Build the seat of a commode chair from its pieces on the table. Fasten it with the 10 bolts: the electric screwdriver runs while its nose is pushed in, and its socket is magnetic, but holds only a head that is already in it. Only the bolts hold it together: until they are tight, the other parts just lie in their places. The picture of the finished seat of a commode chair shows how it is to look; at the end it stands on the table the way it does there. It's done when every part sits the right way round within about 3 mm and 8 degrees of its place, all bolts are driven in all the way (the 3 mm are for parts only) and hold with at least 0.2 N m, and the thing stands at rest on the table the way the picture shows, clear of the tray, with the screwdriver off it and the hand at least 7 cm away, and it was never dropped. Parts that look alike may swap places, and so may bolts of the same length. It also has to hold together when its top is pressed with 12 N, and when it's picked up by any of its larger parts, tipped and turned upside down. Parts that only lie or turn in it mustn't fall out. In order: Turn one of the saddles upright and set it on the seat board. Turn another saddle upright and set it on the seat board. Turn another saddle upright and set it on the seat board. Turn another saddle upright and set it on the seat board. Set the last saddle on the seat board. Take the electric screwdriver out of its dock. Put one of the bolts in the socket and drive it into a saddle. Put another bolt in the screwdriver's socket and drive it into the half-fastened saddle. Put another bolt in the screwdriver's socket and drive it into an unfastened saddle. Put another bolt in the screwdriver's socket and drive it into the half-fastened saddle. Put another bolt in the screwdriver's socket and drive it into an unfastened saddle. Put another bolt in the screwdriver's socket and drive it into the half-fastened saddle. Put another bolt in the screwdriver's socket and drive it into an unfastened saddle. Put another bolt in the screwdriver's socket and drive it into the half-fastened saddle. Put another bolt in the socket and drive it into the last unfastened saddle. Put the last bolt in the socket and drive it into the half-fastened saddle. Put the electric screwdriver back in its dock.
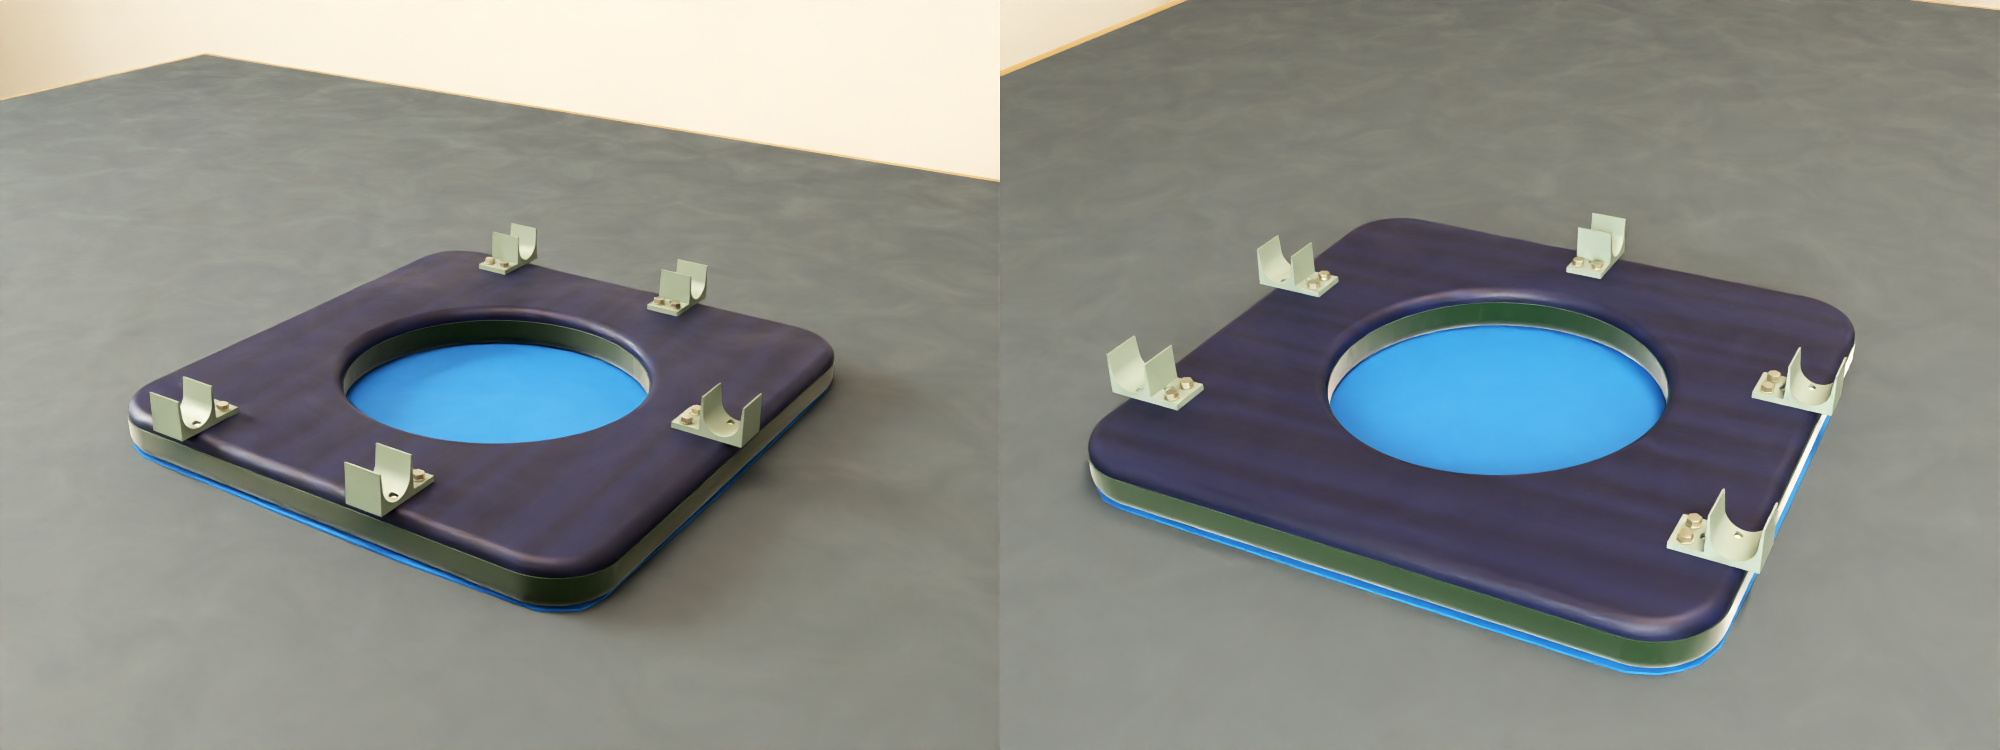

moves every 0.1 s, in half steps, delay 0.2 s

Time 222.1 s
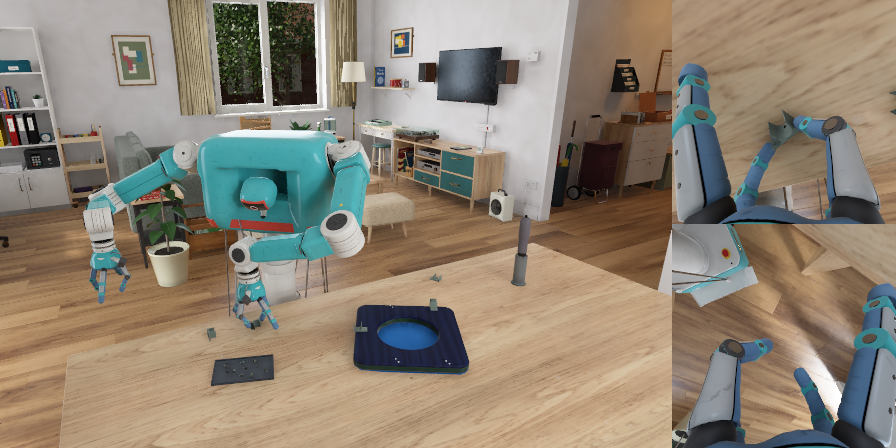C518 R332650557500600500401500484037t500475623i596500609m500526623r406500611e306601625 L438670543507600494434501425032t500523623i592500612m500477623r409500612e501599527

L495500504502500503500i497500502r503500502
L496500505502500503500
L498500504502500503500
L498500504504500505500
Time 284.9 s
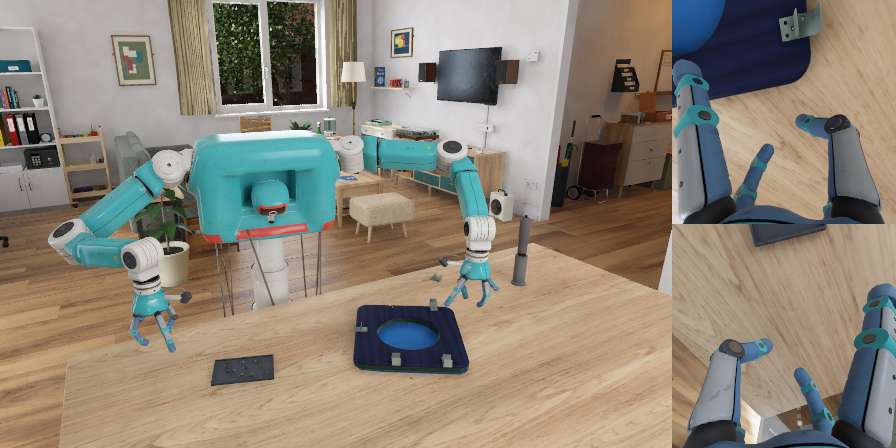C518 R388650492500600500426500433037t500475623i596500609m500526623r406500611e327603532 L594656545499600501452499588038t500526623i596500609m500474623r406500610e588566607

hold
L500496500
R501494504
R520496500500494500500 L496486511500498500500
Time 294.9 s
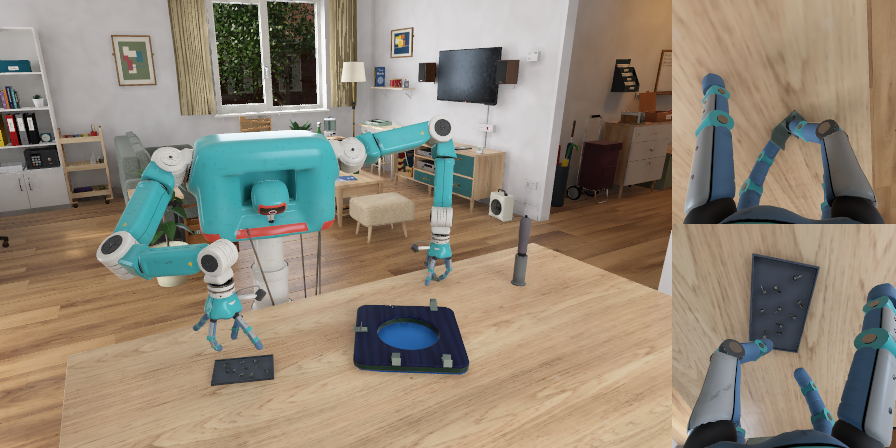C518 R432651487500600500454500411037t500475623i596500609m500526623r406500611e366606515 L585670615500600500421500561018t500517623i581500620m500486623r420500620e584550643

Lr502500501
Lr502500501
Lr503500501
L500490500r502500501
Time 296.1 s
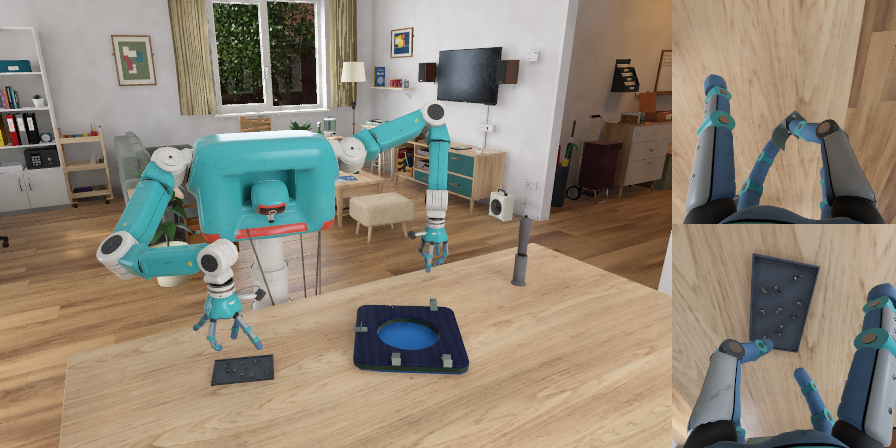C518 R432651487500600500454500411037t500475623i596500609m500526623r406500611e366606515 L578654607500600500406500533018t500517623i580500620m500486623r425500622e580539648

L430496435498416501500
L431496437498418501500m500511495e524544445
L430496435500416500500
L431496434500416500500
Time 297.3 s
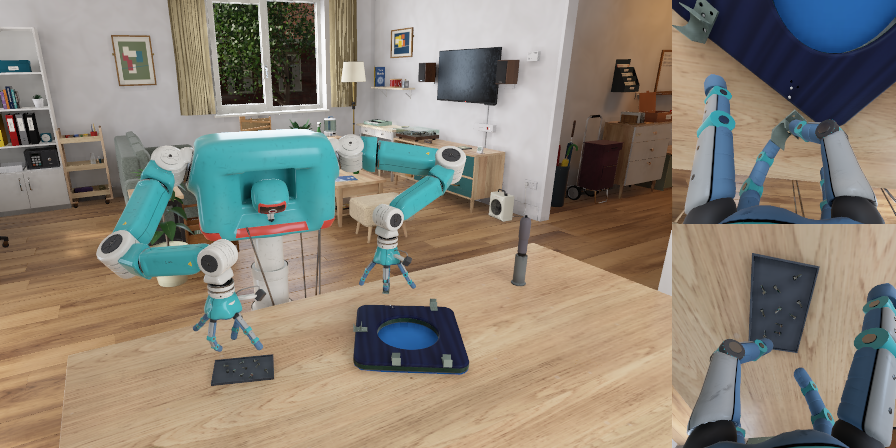C518 R432651487500600500454500411037t500475623i596500609m500526623r406500611e366606515 L533656565500600501489501401018t500517623i580500620m500486624r425500622e586575606

L501520502
L501510502500500500500
hold
hold
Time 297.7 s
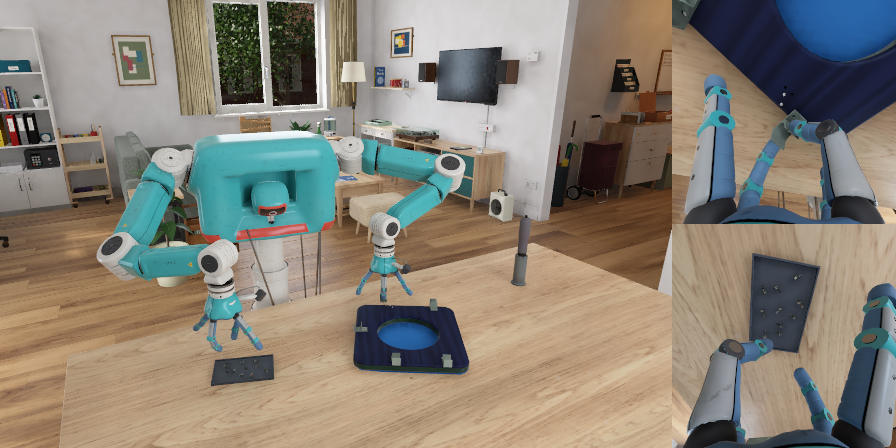C518 R432651487499600500454500411037t500475623i596500609m500526623r406500611e366607515 L533661564500600501493501400018t500517623i580500620m500486624r425500622e586577604

hold
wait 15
L497498502
L492498506
L490496507
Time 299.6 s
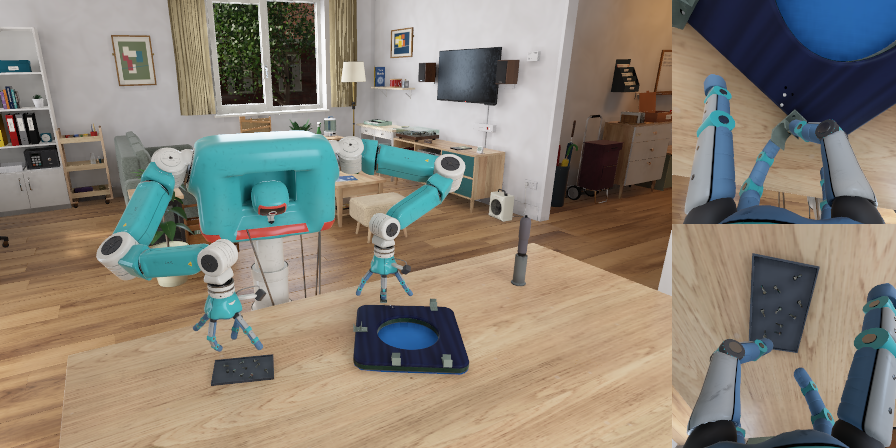C518 R432651487500600500454500411037t500475623i596500609m500526623r406500611e366607515 L533661564500600501493501400018t500517623i581500620m500486624r425500622e586578604

L494496505
hold
hold
hold
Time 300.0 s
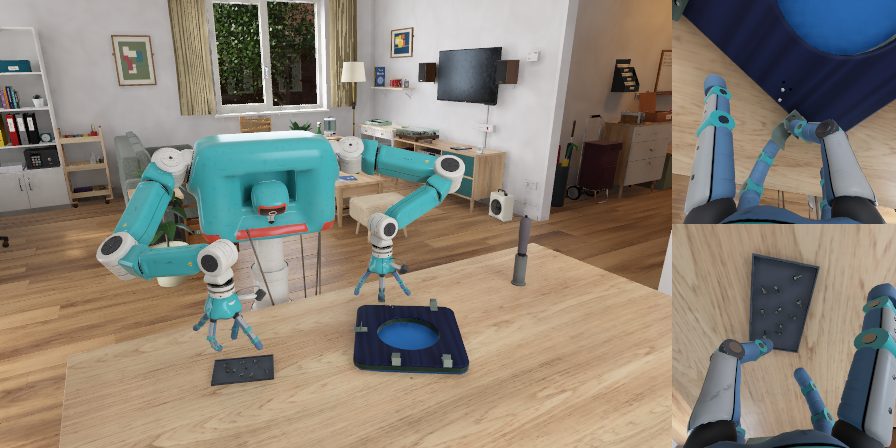C518 R432651487500600500454500411037t500475623i596500609m500526623r406500611e366607515 L531661565500600501492501400018t500517623i581500620m500486624r425500622e585578604

hold
hold
hold
hold
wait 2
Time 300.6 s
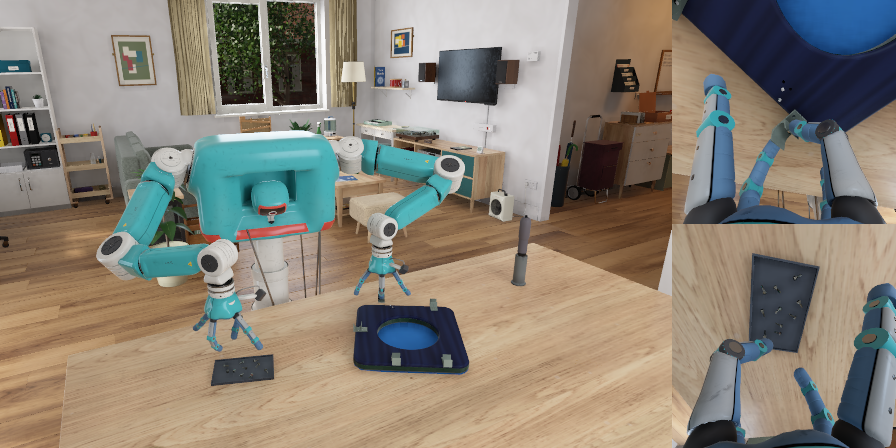C518 R432651487500600500454500411037t500475623i596500609m500526623r406500611e366607515 L531661565500600501492501400018t500517623i581500620m500486624r425500622e585578604

hold
hold
hold
hold
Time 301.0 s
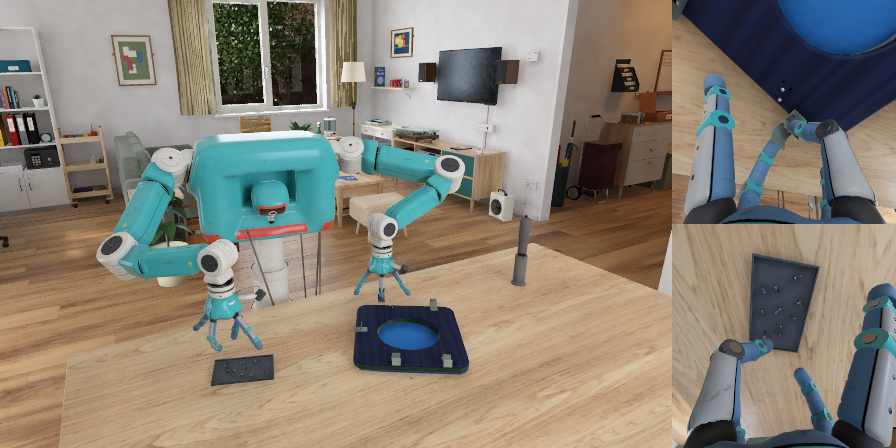C518 R432651487500600500454500411037t500475623i596500609m500526623r406500611e366607515 L531661565500600501492501400018t500517623i581500620m500486624r425500622e585578604

hold
hold
hold
hold
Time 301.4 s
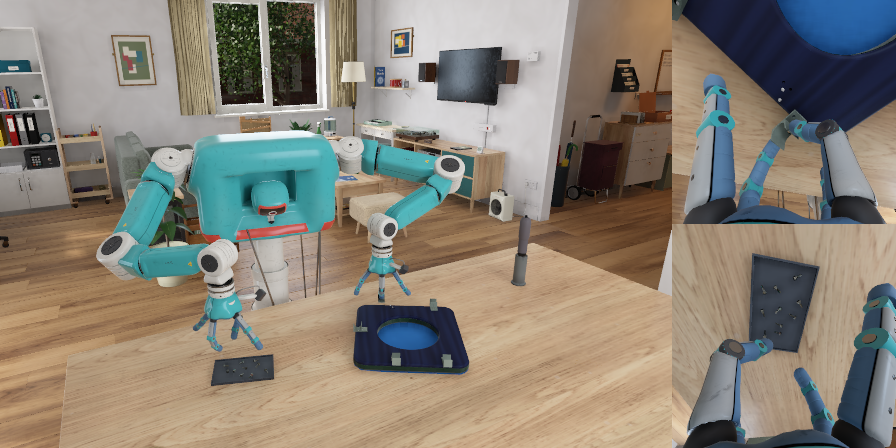C518 R432651487500600500454500411037t500475623i596500609m500526623r406500611e366607515 L532661565500600501493501400018t500517623i581500620m500486624r425500622e585578604

hold
hold
hold
hold
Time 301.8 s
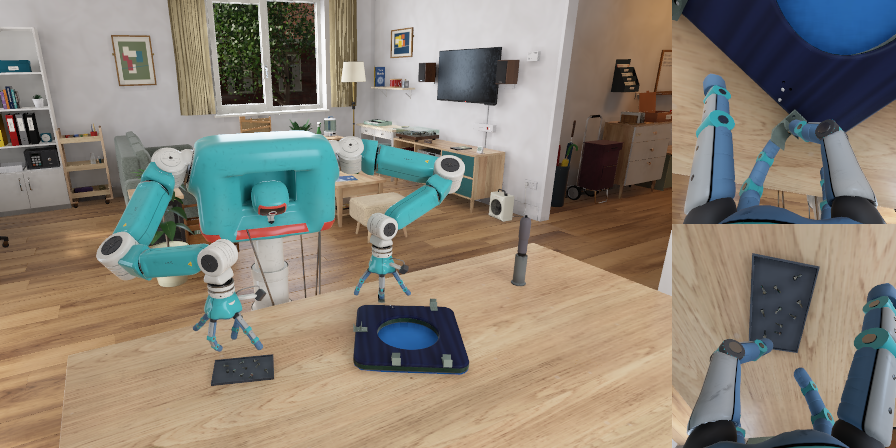C518 R432651487500600500454500411037t500475623i596500609m500526623r406500611e366607515 L532661565500600501493501400018t500517623i581500620m500486624r425500622e585578604

hold
hold
hold
hold
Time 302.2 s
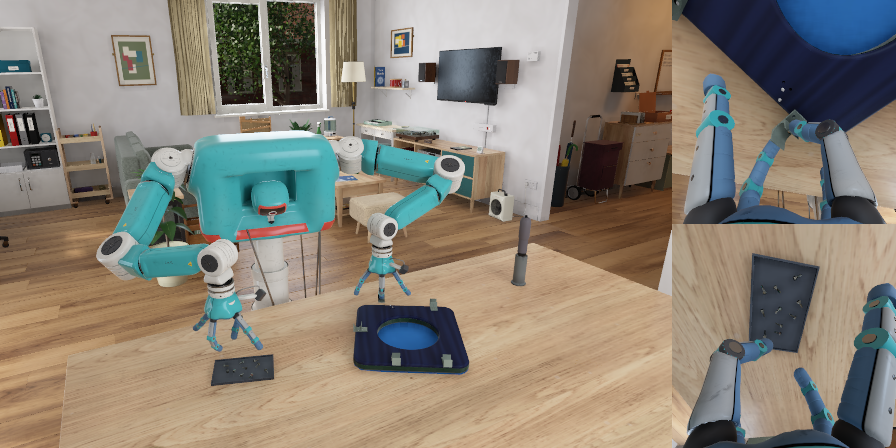C518 R432651487500600500454500411037t500475623i596500609m500526623r406500611e366607515 L532661565500600501493501400018t500517623i581500620m500486624r425500622e585578604

hold
hold
hold
L505498496
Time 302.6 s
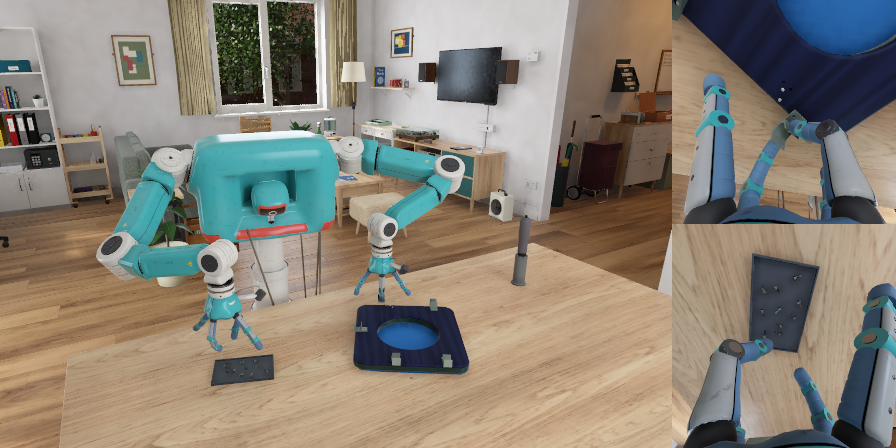C518 R432651487500600500454500411037t500475623i596500609m500526623r406500611e366607515 L532661565500600501493501400018t500517623i581500620m500486624r425500622e585578604

L511498494
L514498492
L517500490
L522502489
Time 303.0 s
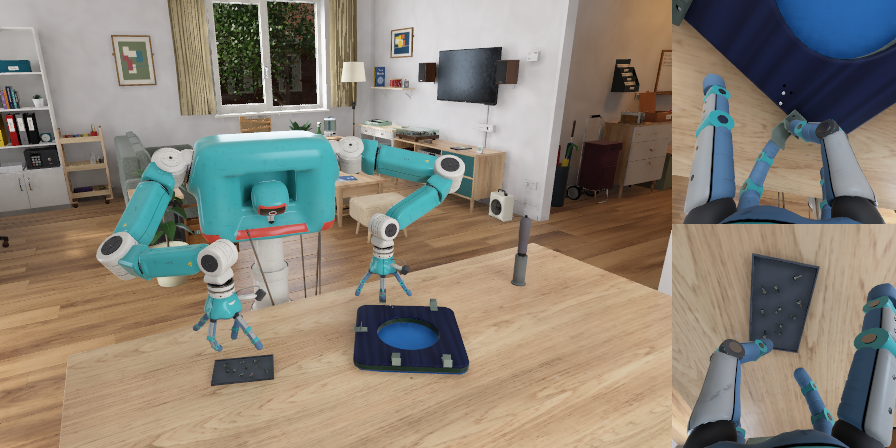C518 R432651487500600500454500411037t500475623i596500609m500526623r406500611e366607515 L533661564500600501493501400018t500517623i581500620m500486624r425500622e585578604

L520502490
L518502491
L517504490
L511506494
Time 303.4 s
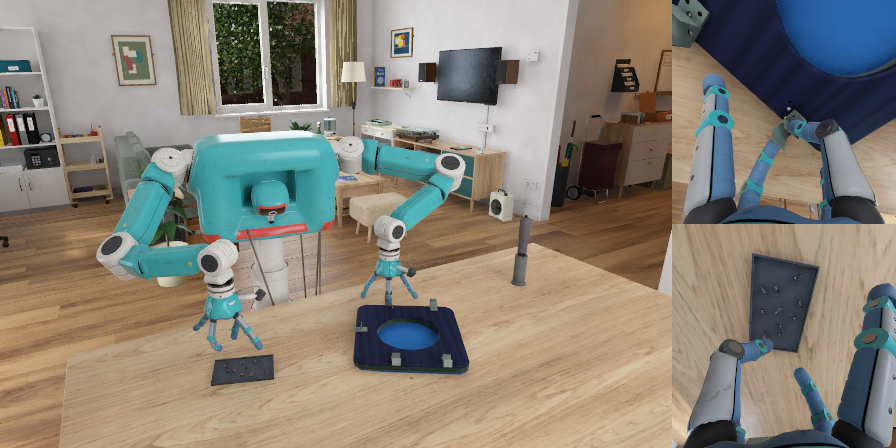C518 R432651487500600500454500411037t500475623i596500609m500526623r406500611e366607515 L537662561500600501492501400018t500517623i581500620m500486624r425500622e586577605

L504508499
hold
L498498501
hold
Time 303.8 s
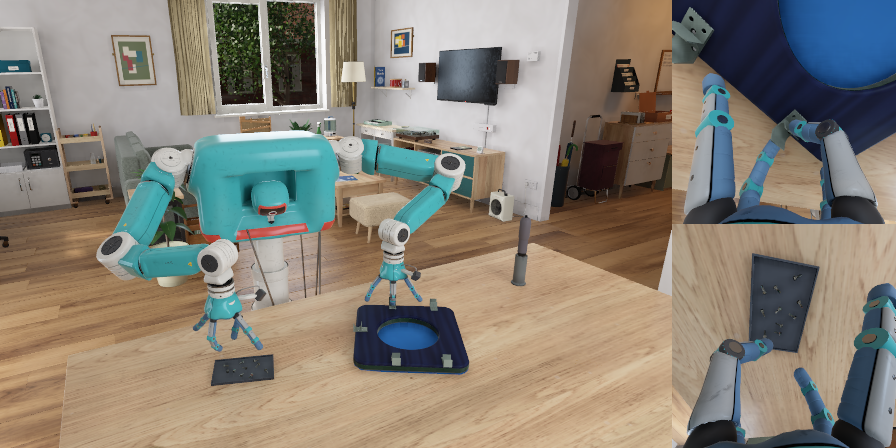C518 R432651487500600500454500411037t500475623i596500609m500526623r406500611e366607515 L540664560500600501493501400018t500516623i582500620m500486624r425500622e586577605

hold
hold
hold
Lt500497499i502500499m500506498
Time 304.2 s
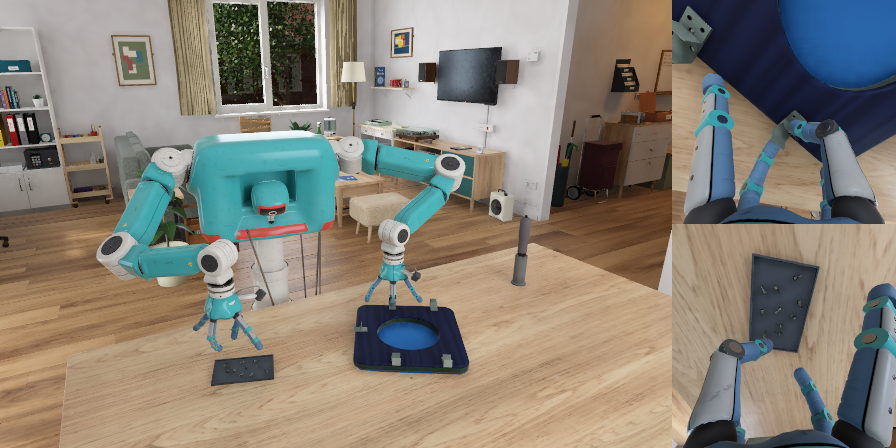C518 R432651487500600500454500411037t500475623i596500609m500526623r406500611e366607515 L539664560500600501493501400018t500516623i582500620m500486624r425500622e586578605

Lt500500499i501500500m500501500
Lt500502500m500499500
Lt500503500m500497500
L500498500t500504500m500496499
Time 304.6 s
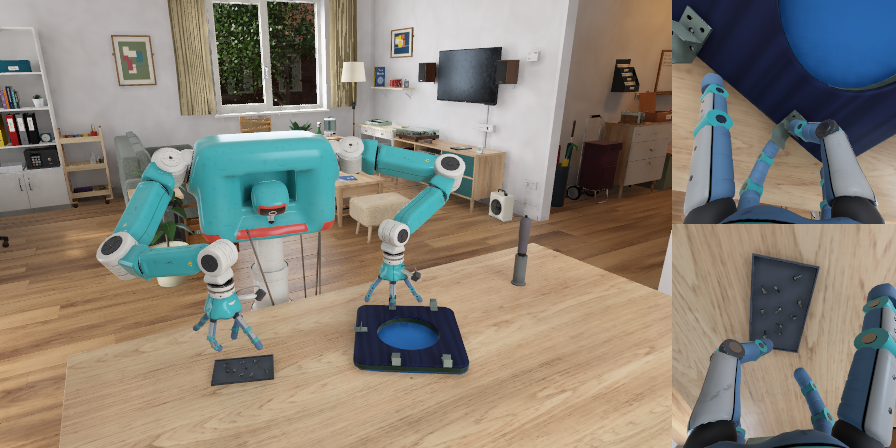C518 R432651487500600500454500411037t500475623i596500609m500526623r406500611e366607515 L539664560500600501493501400019t500517623i582500619m500485624r425500622e586578605

Lt500507500i504500498m500490499r494500497
Li509500494r488500493
Li510500492r485500491
Li507500494m500497500r487500491
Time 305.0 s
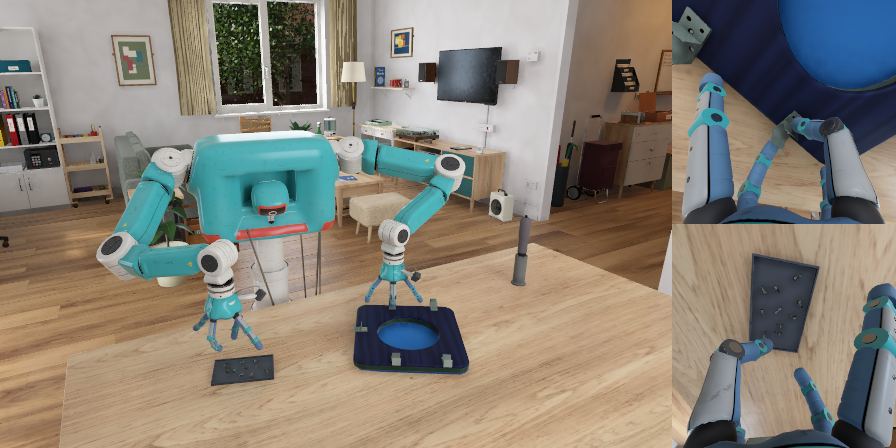C518 R432651487500600500454500411037t500475623i596500609m500526623r406500611e366607515 L539664560500600501493501400031t500523623i584500618m500479623r422500621e586578605

Li504500497r490500492
Li504500497r493500495
hold
Li503500497
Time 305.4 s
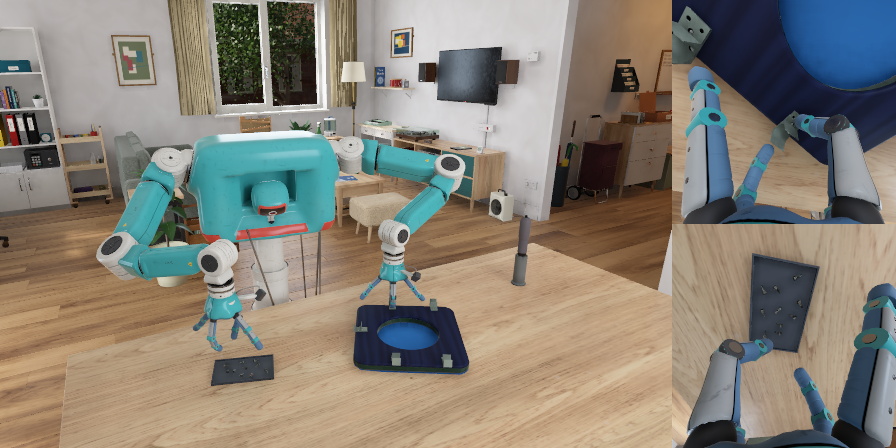C518 R432651487500600500454500411037t500475623i596500609m500526623r406500611e366607515 L539664560500600501493501400038t500526623i589500614m500474623r409500612e586578605

Li503500497r499500499
Li503500497
Li506500495
hold
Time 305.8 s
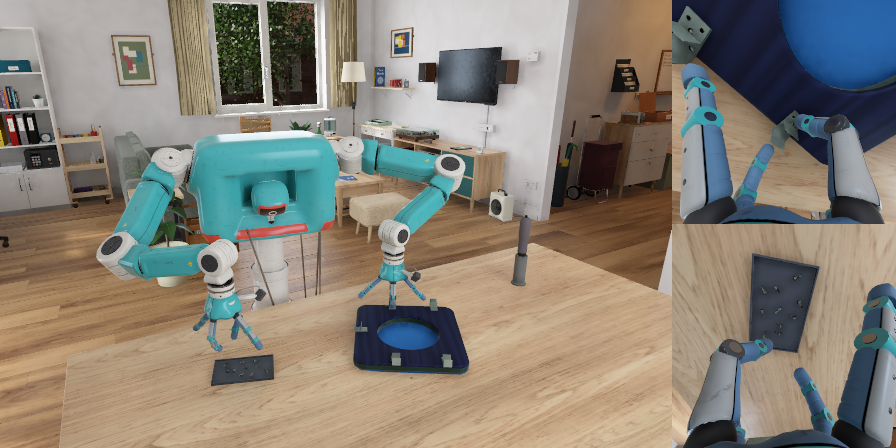C518 R432651487500600500454500411037t500475623i596500609m500526623r406500611e366607515 L539664560500600501493501400038t500526623i592500613m500474623r404500609e586578605

Li503500497
Li502500498
hold
Li503500497
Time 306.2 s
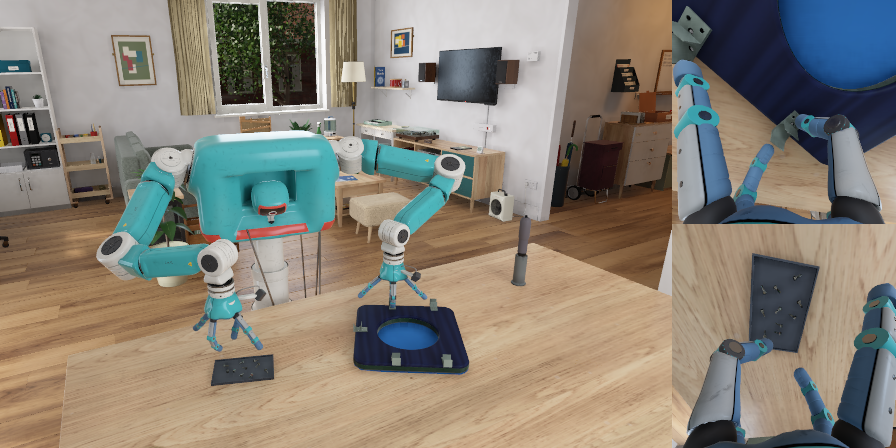C518 R432651487500600500454500411037t500475623i596500609m500526623r406500611e366607515 L539664560500600501493501400038t500526623i596500609m500474623r404500608e586578605

hold
hold
Li502500498
hold
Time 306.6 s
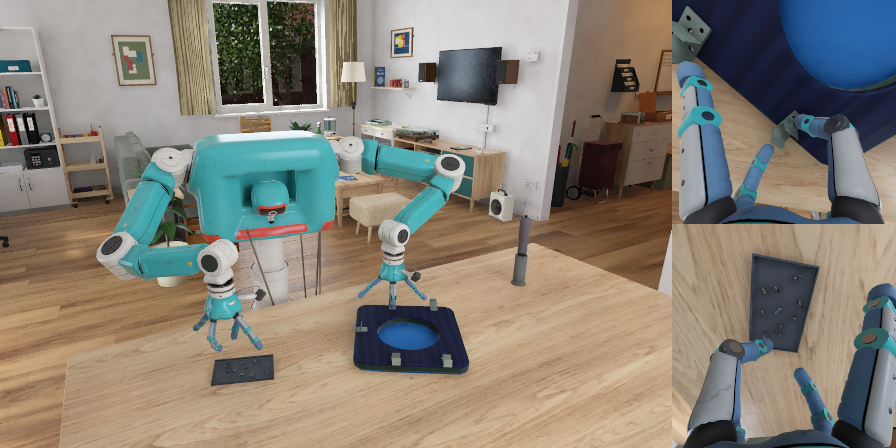C518 R432651487500600500454500411037t500475623i596500609m500526623r406500611e366607515 L539664560500600501493501400038t500526623i594500610m500474623r404500608e586578605

hold
hold
hold
Li502500498
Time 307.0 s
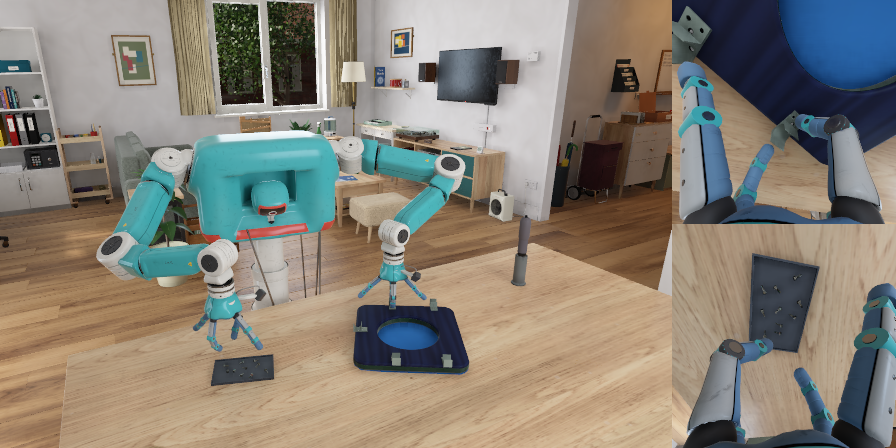C518 R432651487500600500454500411037t500475623i596500609m500526623r406500611e366607515 L539664560500600501493501400038t500526623i594500611m500474623r404500608e586578605

hold
hold
Li502500498
hold
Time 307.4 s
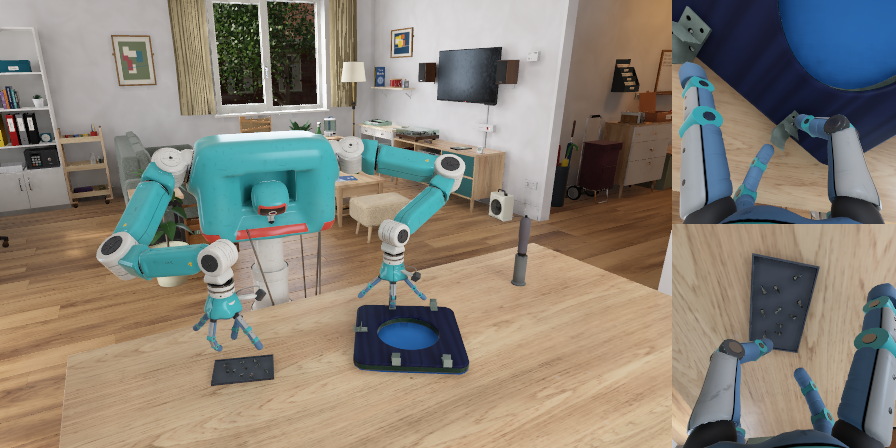C518 R432651487500600500454500411037t500475623i596500609m500526623r406500611e366607515 L539664560500600501493501400038t500526623i593500611m500474623r404500608e586578605

hold
Li502500498
hold
Li502500498
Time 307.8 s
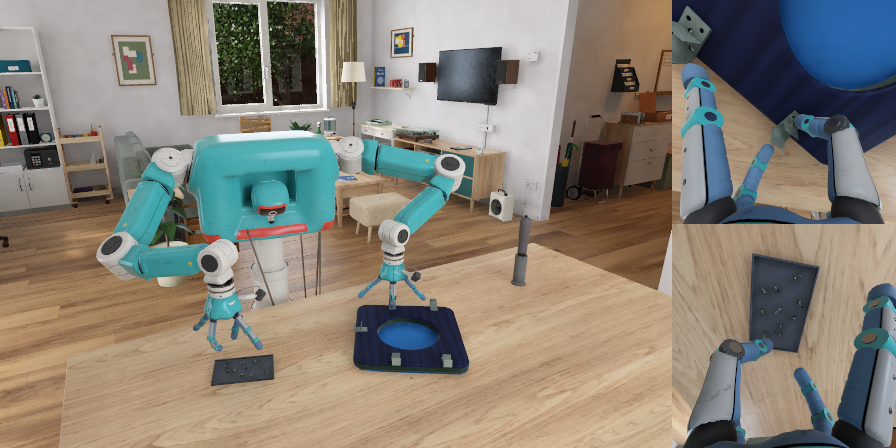C518 R432651487500600500454500411037t500475623i596500609m500526623r406500611e366607515 L539664560500600501493501400038t500526623i592500612m500474623r404500608e586578605

Li502500498
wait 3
Li504500497
hold
hold
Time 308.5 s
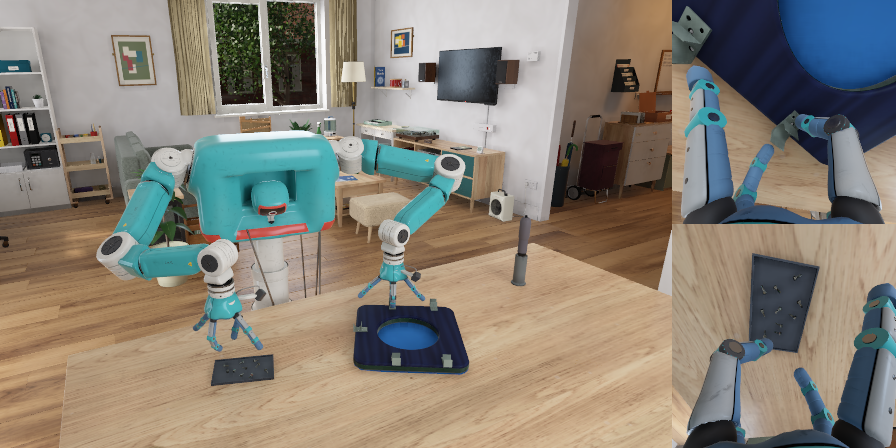C518 R432651487500600500454500411037t500475623i596500609m500526623r406500611e366607515 L539664560500600501493501400038t500526623i590500614m500474623r404500608e586578605

Li503500497
Li503500497
Li503500497
Li502500498
hold
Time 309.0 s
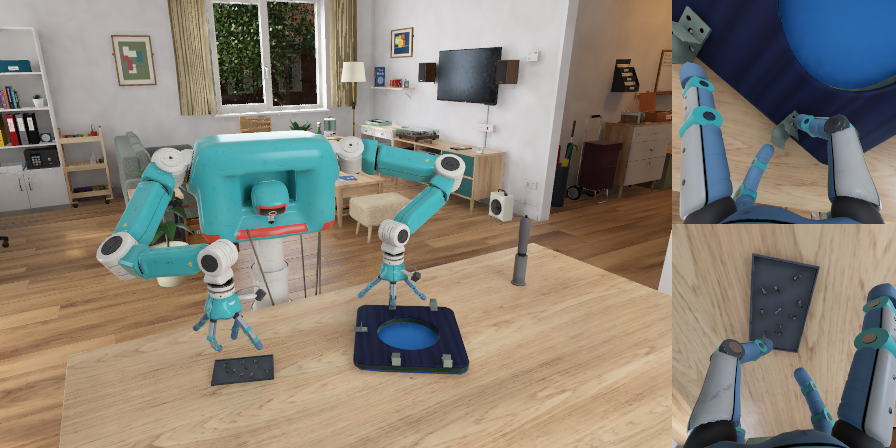C518 R432651487500600500454500411037t500475623i596500609m500526623r406500611e366607515 L539664560500600501493501400038t500526623i593500612m500474623r404500608e586578605

hold
Li502500498
Li502500498
Li502500498
hold
hold
Li504500497
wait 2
Li503500497
